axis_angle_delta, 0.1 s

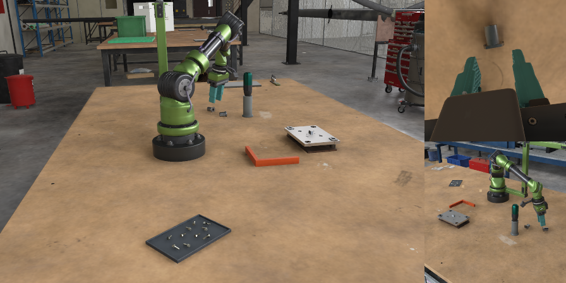R 199 495 821, -13 16 -98, 68 73 3, 40. Camera -70 -1216 1199, 14 94 -32, 99 -15 -2

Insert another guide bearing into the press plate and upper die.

position: 0.0 -0.1 -1.6; rotation: -0.56 0.73 -0.38 1.1
